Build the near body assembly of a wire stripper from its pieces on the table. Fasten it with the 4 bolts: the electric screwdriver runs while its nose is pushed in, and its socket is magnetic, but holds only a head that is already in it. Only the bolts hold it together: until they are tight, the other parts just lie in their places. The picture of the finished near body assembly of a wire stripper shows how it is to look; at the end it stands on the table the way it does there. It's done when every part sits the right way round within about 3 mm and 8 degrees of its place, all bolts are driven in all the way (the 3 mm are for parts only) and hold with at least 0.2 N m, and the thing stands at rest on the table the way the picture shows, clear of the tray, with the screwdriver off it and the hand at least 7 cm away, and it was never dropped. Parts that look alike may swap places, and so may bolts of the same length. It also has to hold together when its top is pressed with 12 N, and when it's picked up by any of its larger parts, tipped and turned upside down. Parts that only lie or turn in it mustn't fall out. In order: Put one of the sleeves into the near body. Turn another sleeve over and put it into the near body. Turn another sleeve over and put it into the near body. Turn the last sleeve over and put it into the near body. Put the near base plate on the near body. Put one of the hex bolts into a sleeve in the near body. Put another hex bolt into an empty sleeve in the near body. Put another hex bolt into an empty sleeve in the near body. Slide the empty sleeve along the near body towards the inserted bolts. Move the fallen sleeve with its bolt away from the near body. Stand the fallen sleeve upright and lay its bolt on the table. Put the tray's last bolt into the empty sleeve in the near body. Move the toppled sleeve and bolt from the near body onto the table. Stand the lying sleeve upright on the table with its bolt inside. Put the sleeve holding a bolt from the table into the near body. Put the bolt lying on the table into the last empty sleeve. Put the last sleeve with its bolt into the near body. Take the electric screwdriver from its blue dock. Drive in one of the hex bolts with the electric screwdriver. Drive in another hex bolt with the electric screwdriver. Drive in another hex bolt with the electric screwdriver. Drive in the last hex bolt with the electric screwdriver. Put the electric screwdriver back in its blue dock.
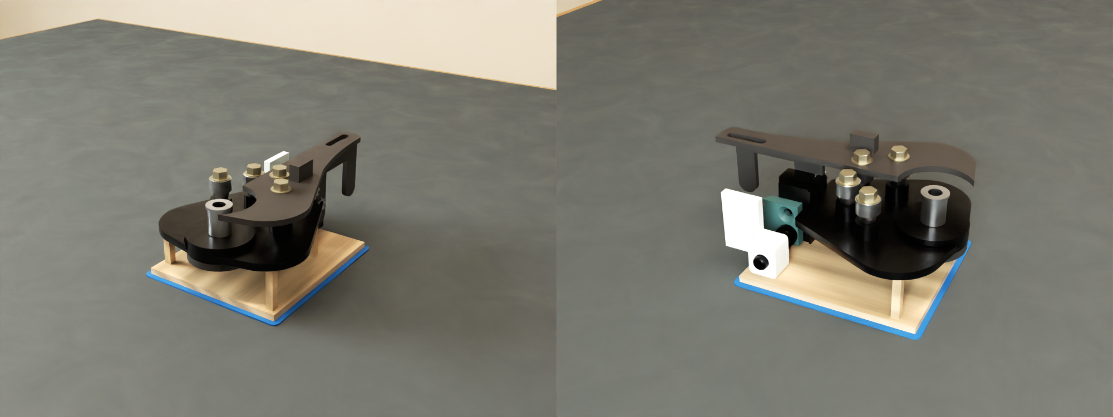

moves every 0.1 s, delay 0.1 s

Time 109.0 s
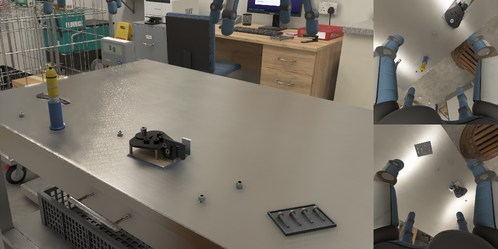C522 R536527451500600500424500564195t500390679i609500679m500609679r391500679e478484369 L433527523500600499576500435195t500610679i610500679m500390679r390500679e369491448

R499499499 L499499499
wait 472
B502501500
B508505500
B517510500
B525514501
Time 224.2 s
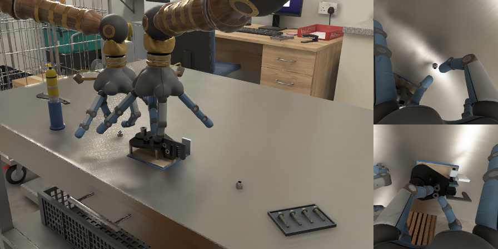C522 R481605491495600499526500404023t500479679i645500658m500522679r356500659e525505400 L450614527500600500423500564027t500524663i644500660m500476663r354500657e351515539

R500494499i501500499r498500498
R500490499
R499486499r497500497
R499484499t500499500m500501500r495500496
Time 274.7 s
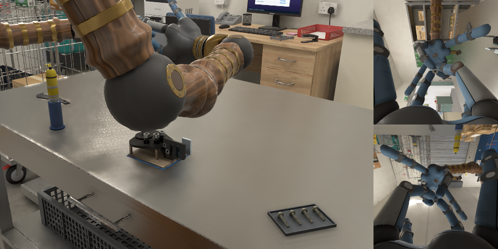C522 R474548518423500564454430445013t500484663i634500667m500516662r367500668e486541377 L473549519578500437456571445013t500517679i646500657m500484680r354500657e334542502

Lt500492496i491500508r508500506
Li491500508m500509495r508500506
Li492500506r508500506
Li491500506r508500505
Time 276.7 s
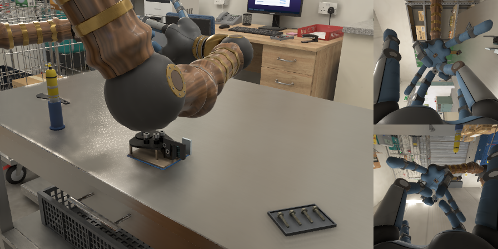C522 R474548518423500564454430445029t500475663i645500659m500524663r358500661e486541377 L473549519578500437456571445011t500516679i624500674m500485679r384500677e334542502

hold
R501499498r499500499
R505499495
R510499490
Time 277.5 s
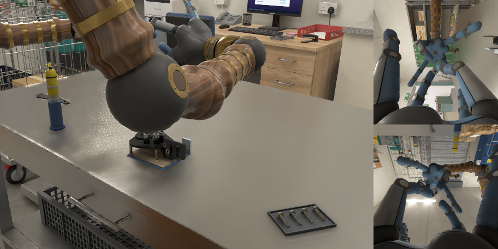C522 R483548510423500564454430446029t500475663i646500657m500524663r354500658e488541373 L473549519578500437456571445011t500516679i624500674m500485679r384500677e334542502

R511498489
hold
hold
hold
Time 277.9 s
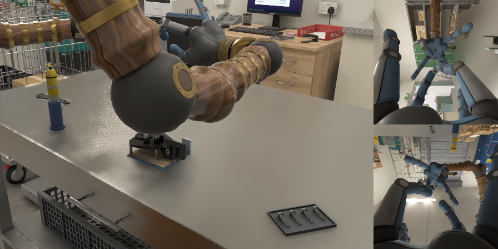C522 R488548506423500564454430445029t500475663i646500657m500524663r354500658e489540371 L473549519578500437456571445011t500516679i624500674m500485679r384500677e334542502

hold
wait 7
R499500499
R502504492497500497500
R506509481493500492500
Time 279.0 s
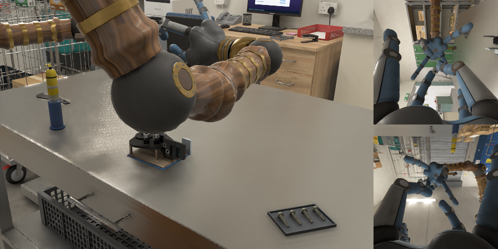C522 R488549506423501564454430446029t500475663i646500657m500524663r354500658e489540370 L473549519578500437456571445011t500516679i624500674m500485679r384500677e334542502

R510512474490500489500e510491478
R511515471489500487500
R511516470488499486500 L500504497502498505500
R510516471488499486500e516486476 L502511494505496511500
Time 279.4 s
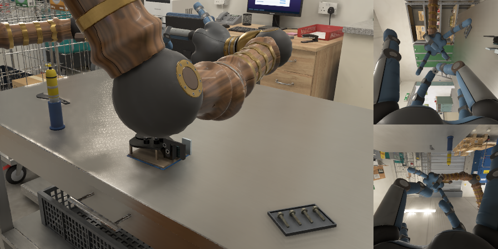C522 R493556495426524563441432456029t500475663i646500657m500524663r354500658e493536360 L473549519578501438455571445011t500516679i624500674m500485679r384500677e333542501

R510515472488499486500 L502513492507495515500
R510515472488499486500 L501514491507495516500
R510514472488499486500 L500514492507495516500e488492512
R510513472488500486500 L501514492507495516500
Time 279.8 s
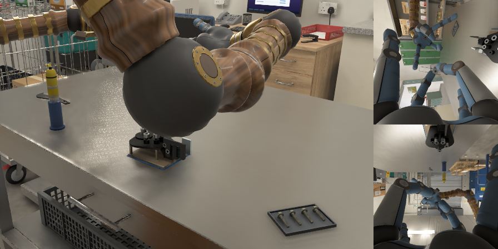C522 R498564483433549556428439468029t500475663i646500657m500524663r354500658e498530349 L475556515580525445444564448011t500516679i624500674m500485679r384500677e327541503

R510514472488500486500 L502513493507495516500
R509515472487499486500 L502513492507495516500
R509516472487499486500e516482484 L503513492507495516500
R509516472488500486500 L503513492507495516500
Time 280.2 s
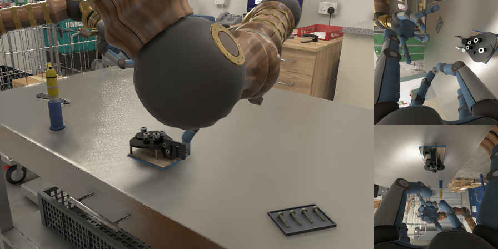C522 R503571470446571545416451478029t500475663i646500657m500524663r354500658e503523341 L476563513574549454433554449011t500516679i624500674m500485679r384500677e326537510

R509515472488500486500 L503514492507494516500
R509515472488499486500 L503514492507494516500
R510516471488499487500 L503513492507495516500e521490518
R510516471488500487500 L503513494507495516500
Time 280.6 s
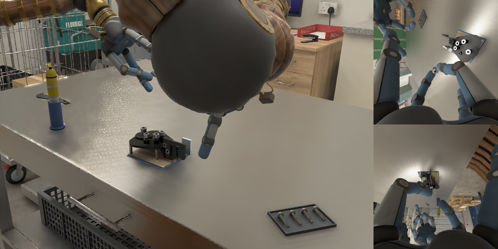C522 R509579457463588531407466485029t500475663i646500657m500524663r354500658e507517334 L478571510563570466426541448011t500516679i624500674m500485679r384500677e332533518

R510517471488500486500 L503514494507495515500
R510517471488500486500 L503514493507495515500
R510517471487500486500 L503514493508495516500
R510516472487500486500 L503514493508494516500
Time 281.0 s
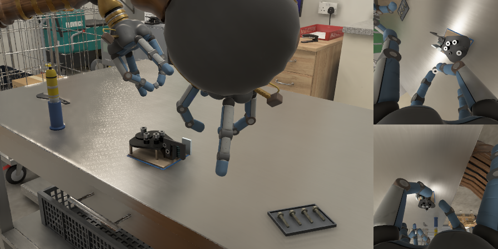C522 R515587444482597515402484490029t500475663i646500657m500524663r354500658e510511331 L479578507546586478421528445011t500515679i624500674m500485679r384500677e345530523

R508514476489499488500 L504514492507494516500e540488511
R506511480492499490500 L503514490507495516500
R503506488495500494500 L503514491507495516500
L503515492507495516500
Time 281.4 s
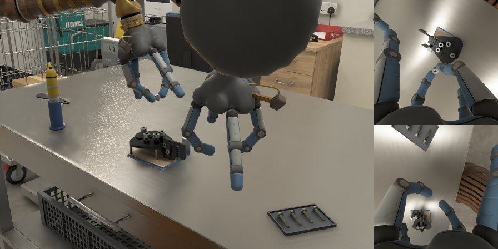C522 R520594434499600501400499490029t500475663i646500657m500524663r354500658e512509330 L481585504524596490421514441011t500515679i624500674m500485679r384500677e363525527

R498499499499500499500 L503515493507495515500
L502515493507495515500
L501516496506496512500
L501518498504498507500
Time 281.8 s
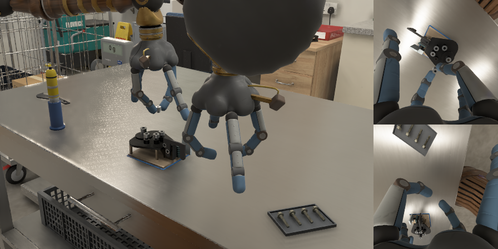C522 R520594433500600500400500491029t500475663i646500657m500524663r354500658e512509330 L482592502501600501423501436011t500515679i624500674m500485679r384500677e380521524

L500519500e510499496
L499519501
L498514501
hold
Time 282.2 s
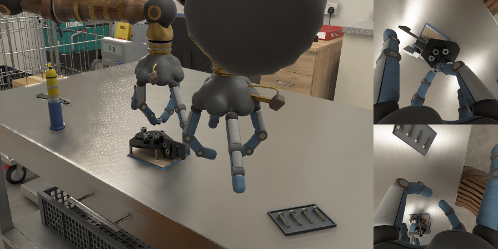C522 R520594433500600500400500491029t500475663i646500657m500524663r354500658e512509330 L482601502497600503424500435011t500515679i624500674m500485679r384500677e382522523

hold
hold
hold
hold
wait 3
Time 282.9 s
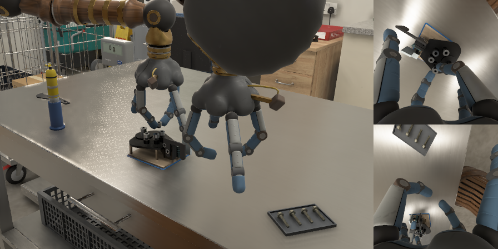C522 R520594433500600500400500491029t500475663i646500657m500524663r354500658e512509330 L482601502497600503424500435011t500515679i624500674m500485679r384500677e382522523

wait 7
L499502500
L500506499
L500508499
L499508499
L499505499
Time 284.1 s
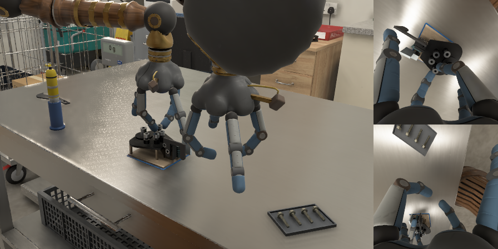C522 R520594433500600500400500491029t500475663i646500657m500524663r354500658e512509330 L482604502497600503424500435011t500515679i624500674m500485679r384500677e382523521

hold
hold
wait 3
L499499501
hold
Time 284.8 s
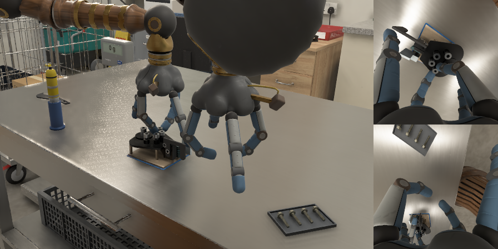C522 R520594433500600500400500491029t500475663i646500657m500524663r354500658e512509330 L482605502497600503424500435011t500515679i624500674m500485679r384500677e382523521

hold
L499499500
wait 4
L499498500
hold
hold
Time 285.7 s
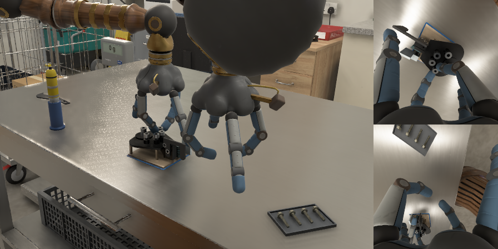C522 R520594433500600500400500491029t500475663i646500657m500524663r354500658e512509330 L483605502497600503424500435011t500515679i624500674m500485679r384500677e383522521

hold
hold
L498500500
hold
L498500500
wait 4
Lt500494497
Lt500497499i502500499m500504498
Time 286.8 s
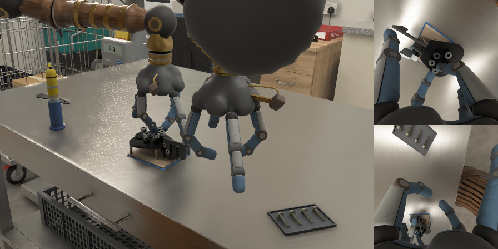C522 R520594433500600500400500491029t500475663i646500657m500524663r354500658e512509330 L482605502497600503424500435011t500515679i624500674m500485679r384500677e382523521

Lt500501500i501500500m500499500
hold
Lt500502500m500498500
Lt500502500i499500500m500498500
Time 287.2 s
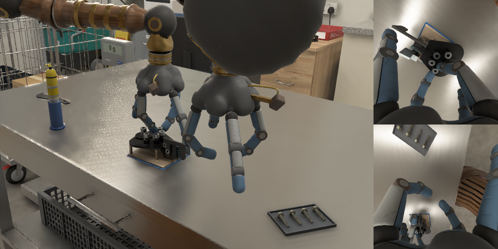C522 R520594433500600500400500491029t500475663i646500657m500524663r354500658e512509330 L482605502497600503424500435014t500517679i624500674m500483679r384500677e382523521

Lt500503500i502500499m500497500r496500498
Lt500503500i508500495m500497500r489500494
Li515500490m500497500r483500491
Li509500493r483500490
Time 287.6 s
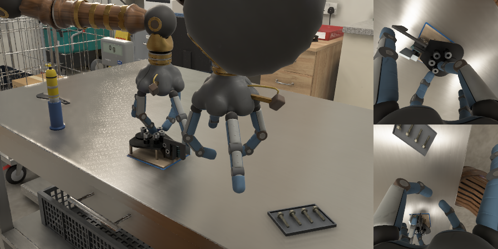C522 R520594433500600500400500491029t500475663i646500657m500524663r354500658e512509330 L482605502497600503424500435021t500521679i631500670m500480679r375500673e382523521

Li512500490r484500489
Lr488500491
Li511500491r490500492
Li508500493r494500495
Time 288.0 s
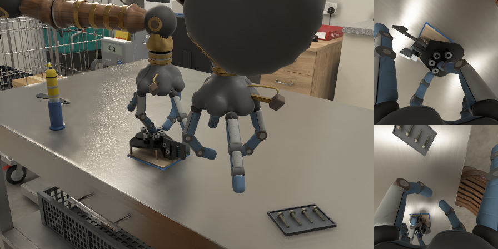C522 R520594433500600500400500491029t500475663i646500657m500524663r354500658e512509330 L482605502497600503424500435022t500521679i638500665m500479679r357500660e382523521

Li507500494r497500497
L498498500
L498495500r498500498
L498491500i505500496r496500496
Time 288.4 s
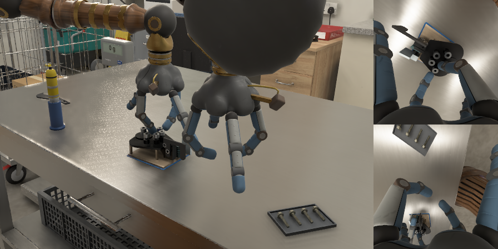C522 R520594433500600500400500491029t500475663i646500657m500524663r354500658e512509330 L482605502497600503424500435022t500521679i642500661m500479679r357500660e382523521

L498487500i505500496r496500496
L498485500t500501500i503500497m500499500e503494505
L498485500r496500496
L498488500i501500499
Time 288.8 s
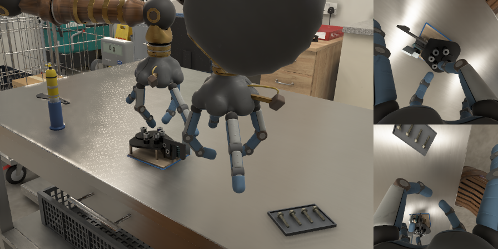C522 R520594433500600500400500491029t500475663i646500657m500524663r354500658e512509330 L482599502498600503424500435023t500521679i644500660m500478679r357500660e382521523

Li503500497
Li504500496
hold
hold
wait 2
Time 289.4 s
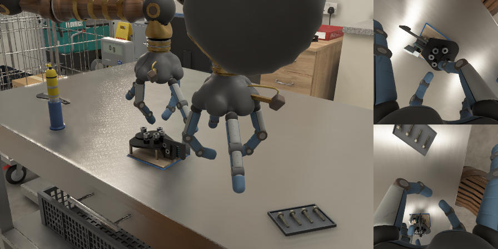C522 R520594433500600500400500491029t500475663i646500657m500524663r354500658e512509330 L482597502497600503424500435024t500522679i643500660m500478679r357500660e382521524

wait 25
Lt500504501i502500498m500497501r498500498
Lt500523506i494500504m500477506r506500504
Lt500546508i481500512m500446508r518500512
Lt500571501i478500513m500433503r522500513
Lt500562495i476500512m500438496r524500512
